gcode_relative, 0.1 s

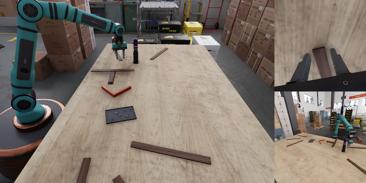R 756 276 23, 0 0 -100, -98 -19 0, 43. Base. Camera 731 -994 572, 10 81 -58, 99 -13 -1

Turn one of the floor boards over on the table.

G91 G1 X0.5 Y-0.1 Z-3.3 A0.0 B0.0 C0.0 S46.1
